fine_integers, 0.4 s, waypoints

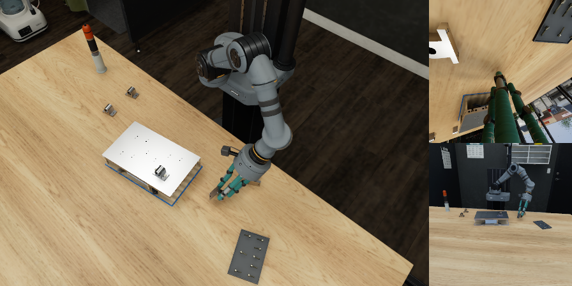R 470 327 57, 44 -25 -86, 34 94 -10, 35. Base. Camera 863 641 1080, -42 -38 -83, -67 74 0
46961,32722,5736,4180,25981,-2497,3483,0,0,0

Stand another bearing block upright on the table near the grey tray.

46798,32738,6158,10460,22856,-685,3175,0,22,0
